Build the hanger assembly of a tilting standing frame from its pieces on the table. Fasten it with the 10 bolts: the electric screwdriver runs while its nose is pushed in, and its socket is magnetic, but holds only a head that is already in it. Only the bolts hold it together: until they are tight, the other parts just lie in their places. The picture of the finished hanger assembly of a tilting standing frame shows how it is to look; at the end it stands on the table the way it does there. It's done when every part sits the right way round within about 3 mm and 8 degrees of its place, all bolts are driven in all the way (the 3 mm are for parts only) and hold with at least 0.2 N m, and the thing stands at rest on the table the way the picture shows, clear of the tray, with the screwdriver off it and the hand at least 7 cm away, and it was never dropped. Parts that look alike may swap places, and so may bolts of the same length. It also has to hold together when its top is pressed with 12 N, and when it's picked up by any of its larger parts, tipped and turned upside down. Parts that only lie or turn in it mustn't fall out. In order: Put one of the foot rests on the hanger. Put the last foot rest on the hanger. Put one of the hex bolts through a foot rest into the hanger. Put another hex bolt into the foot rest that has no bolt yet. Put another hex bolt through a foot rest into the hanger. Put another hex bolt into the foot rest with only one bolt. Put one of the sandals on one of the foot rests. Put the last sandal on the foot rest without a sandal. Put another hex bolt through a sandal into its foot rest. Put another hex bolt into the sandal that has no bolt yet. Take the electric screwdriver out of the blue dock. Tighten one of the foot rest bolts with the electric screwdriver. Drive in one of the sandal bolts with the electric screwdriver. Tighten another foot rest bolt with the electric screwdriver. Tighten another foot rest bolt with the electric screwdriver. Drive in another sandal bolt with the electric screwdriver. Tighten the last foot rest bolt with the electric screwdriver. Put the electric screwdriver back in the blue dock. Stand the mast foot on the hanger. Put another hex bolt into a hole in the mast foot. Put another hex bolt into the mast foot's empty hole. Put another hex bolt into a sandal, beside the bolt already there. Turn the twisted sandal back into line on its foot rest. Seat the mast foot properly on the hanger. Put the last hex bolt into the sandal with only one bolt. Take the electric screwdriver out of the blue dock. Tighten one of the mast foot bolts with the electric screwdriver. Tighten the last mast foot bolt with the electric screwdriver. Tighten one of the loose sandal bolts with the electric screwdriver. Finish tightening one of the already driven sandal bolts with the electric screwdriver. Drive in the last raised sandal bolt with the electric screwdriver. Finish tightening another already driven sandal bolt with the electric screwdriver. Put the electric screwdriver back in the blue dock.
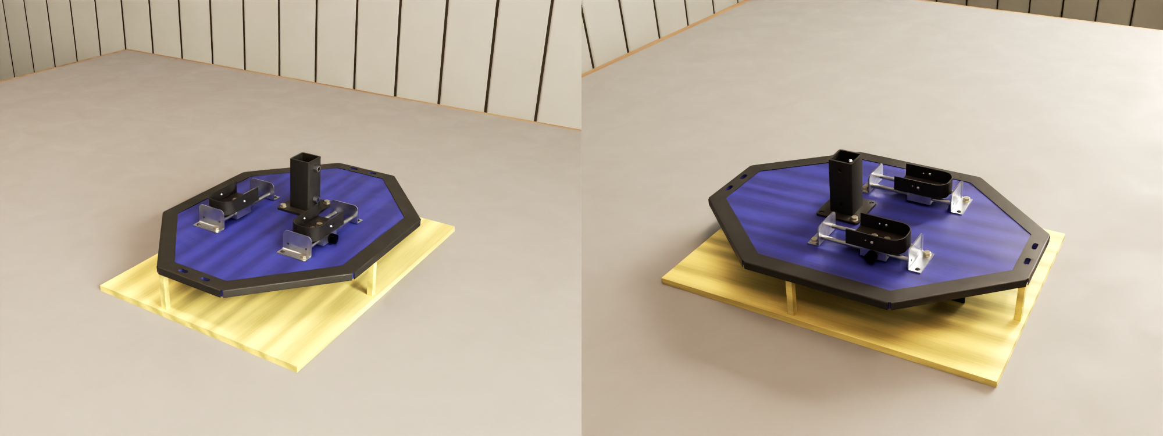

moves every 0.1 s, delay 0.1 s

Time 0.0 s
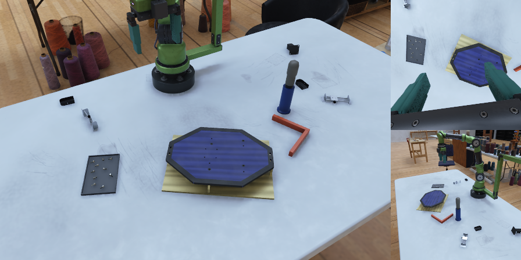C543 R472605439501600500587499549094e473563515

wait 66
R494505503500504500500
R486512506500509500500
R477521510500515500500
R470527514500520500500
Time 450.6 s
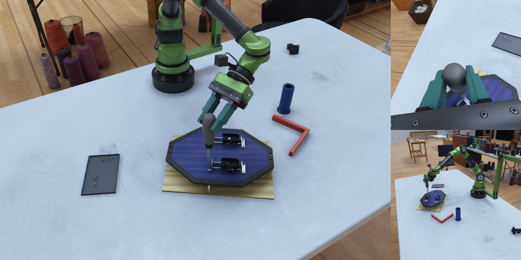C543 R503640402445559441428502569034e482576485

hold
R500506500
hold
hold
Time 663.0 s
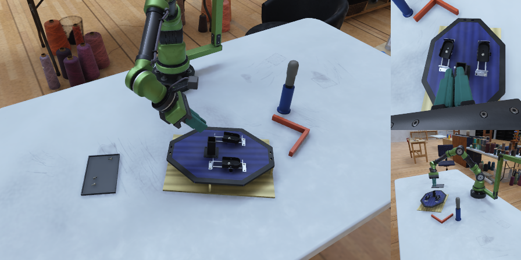C543 R502657420560579511518500402006e476578481

R518503492497510528500
R517502492497510528500
R517502492498510528500
R515511493500510526500
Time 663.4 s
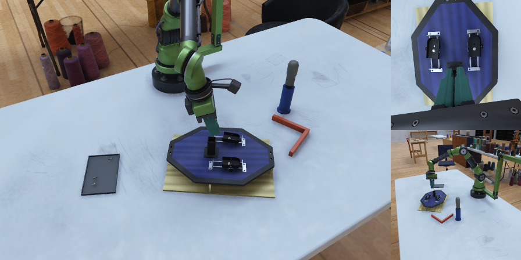C543 R510658417524597501503500400006e490575489

R513521495501509522500
R509528497500506515500
R504531499
R500529500
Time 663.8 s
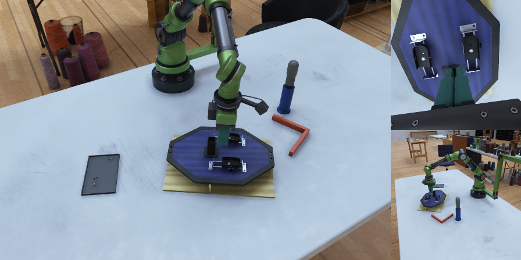C543 R515667415496600500493500400006e504582487

R500525500500500500500
R500516500
R500507500
hold
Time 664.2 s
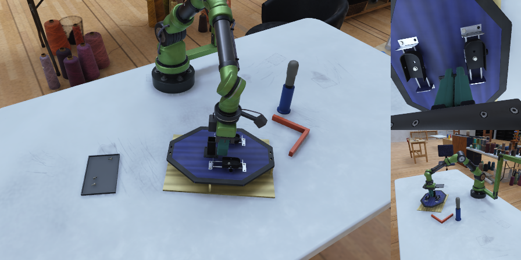C543 R515676415495600500492500400006e506585484

hold
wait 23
R499502501
R497506502
R497507502
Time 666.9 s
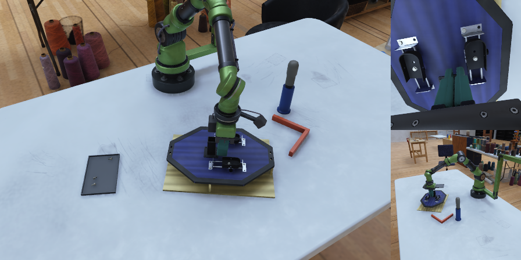C543 R515677415495600500492500400006e506585484

R499505501
R500503500
R500503499
hold
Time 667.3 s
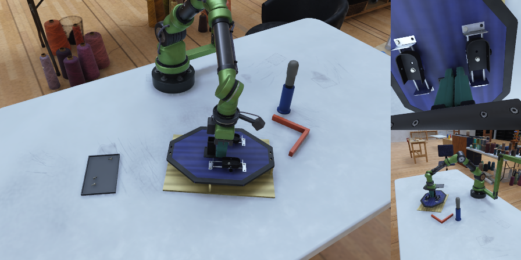C543 R514679415495600500492500400006e507585484

R500502500
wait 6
R500502500
hold
R500502499
hold
R500502498
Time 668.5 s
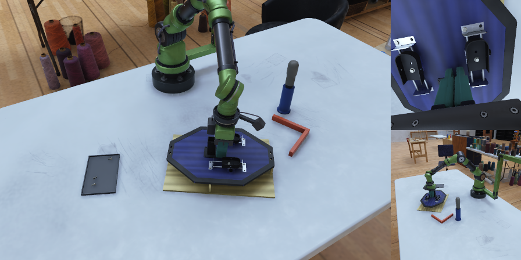C543 R514679415495600500492500400006e507586483

hold
R499503500
R499503501
hold
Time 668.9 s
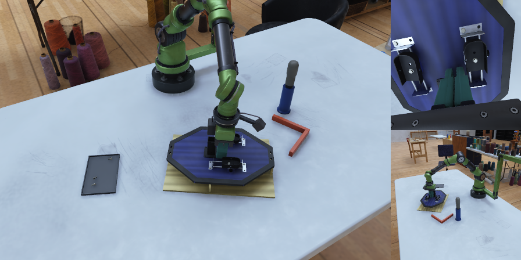C543 R514679414495600500492500400006e507586483

hold
hold
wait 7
R499502502
hold
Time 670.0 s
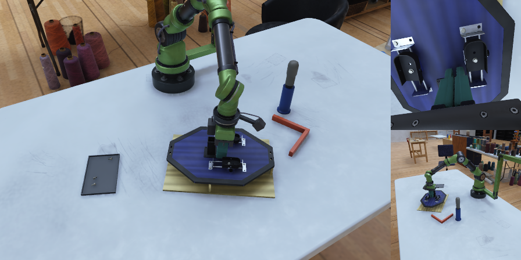C543 R514679414496600500493499400006e507586483

R499502503
hold
hold
R500501501
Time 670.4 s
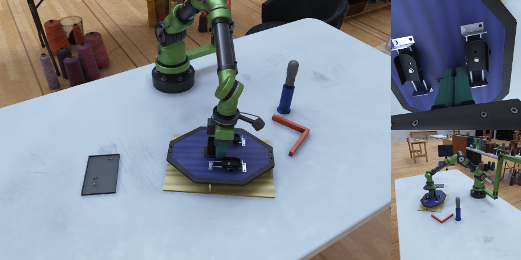C543 R514679415495600499493499400006e507586483

hold
hold
hold
hold
hold
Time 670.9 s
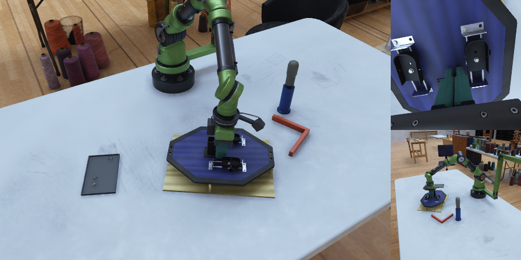C543 R514679415495600500493499400006e507586483

hold
R500502501
hold
hold
R500501501501500500514
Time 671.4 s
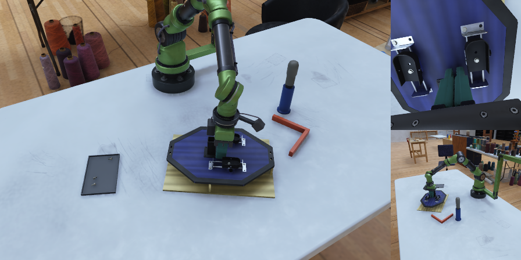C543 R514680415495600500493500400006e507586483

R500501501501500500504
hold
hold
hold
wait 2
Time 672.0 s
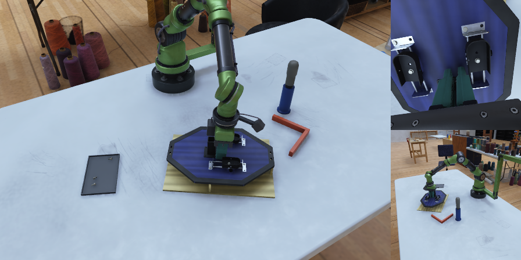C543 R514680415495600501493500400010e507586483

hold
hold
hold
hold
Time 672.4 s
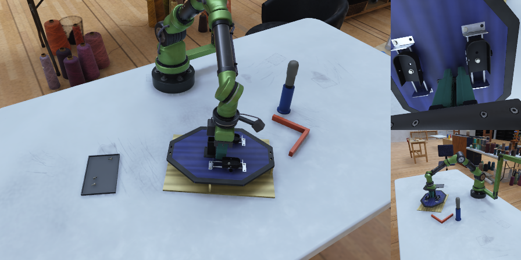C543 R514680415495600501493500400010e507586483

hold
hold
hold
hold
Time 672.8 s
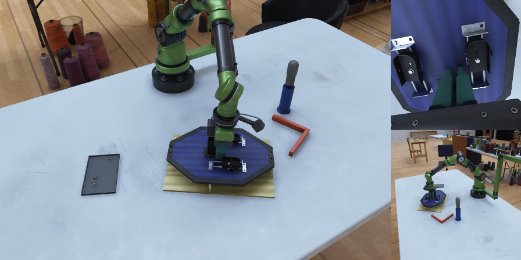C543 R514680415495600501493500400010e507586483

hold
hold
hold
hold
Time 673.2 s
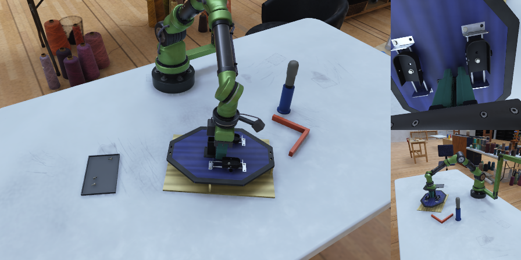C543 R514680415495600501493500400010e507586483

hold
hold
hold
hold
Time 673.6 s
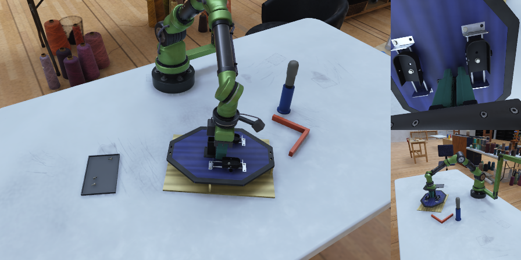C543 R514680415495600501493500400010e507586483

hold
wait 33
R501496500
R501491500
R500484500
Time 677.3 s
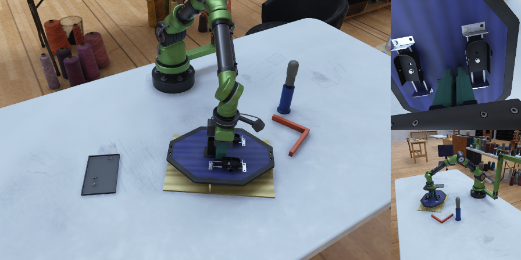C543 R514679415495600501493500400010e507586483

R499478499
R495476498500494500500
R488478498500486500500
R481484497500478500500
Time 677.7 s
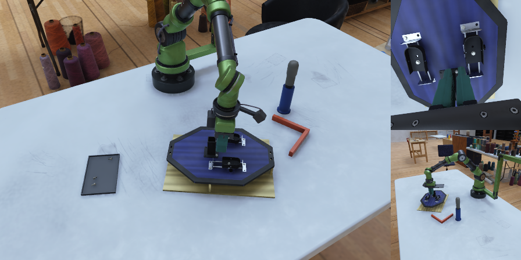C543 R513671415495600500496500400010e505583485

R476490495500473500503
R474493494500471501500
R474493495500471501500
R475494496500471500500
